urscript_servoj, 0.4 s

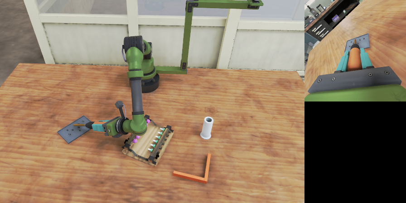R joints 3 51 8 89 -96 110 -48, 404 -164 84, -34 -85 -41, -81 49 -32, 32. Camera 1109 109 884, -74 -4 -68, -6 100 0
servoj([0.0512, 0.8883, 0.1364, 1.5527, -1.6793, 1.9137, -0.8457])
rq_move(168)

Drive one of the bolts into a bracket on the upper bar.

servoj([0.0415, 0.8880, 0.1330, 1.5479, -1.6803, 1.9248, -0.8533])
rq_move(213)
